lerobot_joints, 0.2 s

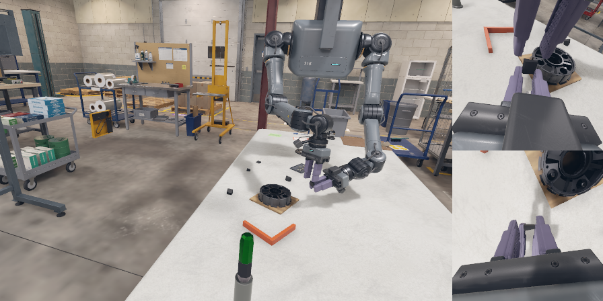R joints 27 -5 -19 67 -40 -89 -70, 551 -55 138, 11 -4 -99, -77 -63 -6, 29. L joints 18 0 -10 47 -51 1 -17, 538 -34 92, 43 -85 -30, -89 -45 1, 19. Torso joints 559. Base. Camera 1465 -240 549, -93 -16 -34, -18 98 4
{"right_j1.pos": 27.2, "right_j2.pos": -4.7, "right_j3.pos": -19.3, "right_j4.pos": 66.9, "right_j5.pos": -40.0, "right_j6.pos": -88.9, "right_j7.pos": -69.5, "right_grip.pos": 31, "left_j1.pos": 18.2, "left_j2.pos": 0.3, "left_j3.pos": -10.5, "left_j4.pos": 46.8, "left_j5.pos": -51.4, "left_j6.pos": 0.8, "left_j7.pos": -17.5, "left_grip.pos": 21, "t1.pos": 558.6, "forward.pos": 0.0, "left.pos": 0.0, "turn_left.pos": 0.0}

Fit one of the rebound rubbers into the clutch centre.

{"right_j1.pos": 27.6, "right_j2.pos": -4.2, "right_j3.pos": -20.6, "right_j4.pos": 65.4, "right_j5.pos": -39.4, "right_j6.pos": -87.2, "right_j7.pos": -69.4, "right_grip.pos": 31, "left_j1.pos": 18.2, "left_j2.pos": 0.3, "left_j3.pos": -10.5, "left_j4.pos": 46.8, "left_j5.pos": -51.4, "left_j6.pos": 0.9, "left_j7.pos": -17.5, "left_grip.pos": 13, "t1.pos": 558.6, "forward.pos": 0.0, "left.pos": 0.0, "turn_left.pos": 0.0}
